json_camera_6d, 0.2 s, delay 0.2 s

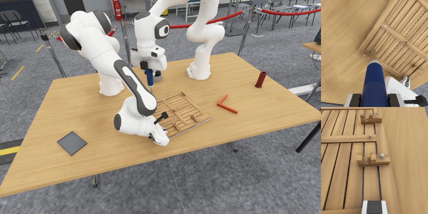R 22 129 879, 74 24 63, 43 57 -71, 0. L -61 -187 891, 6 75 66, 90 25 -37, 33. Camera 1467, -5 -75 -65
{"right": {"position": [0.022, 0.129, 0.879], "rotation": [0.525, -0.790, -0.315, 0.427, 0.565, -0.706], "gripper": 0.000}, "left": {"position": [-0.061, -0.187, 0.891], "rotation": [0.442, -0.608, 0.659, 0.895, 0.253, -0.367], "gripper": 0.033}}

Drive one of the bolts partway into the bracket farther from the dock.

{"right": {"position": [0.021, 0.134, 0.886], "rotation": [0.530, -0.786, -0.317, 0.427, 0.571, -0.701], "gripper": 0.000}, "left": {"position": [-0.102, -0.165, 0.873], "rotation": [0.445, -0.602, 0.663, 0.894, 0.260, -0.365], "gripper": 0.000}}
